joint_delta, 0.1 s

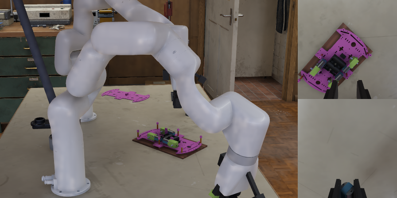R joints -19 31 -20 98 19 69 17, 502 -603 93, -12 27 -96, -90 -44 -1, 19. L joints 49 12 -7 109 6 56 35, 445 -41 191, 0 -8 -100, -8 -99 8, 30. Camera 208 -1636 709, 8 95 -30, 100 -8 0

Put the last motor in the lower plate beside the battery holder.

R534458502555527504601490 L497549484389524552629500
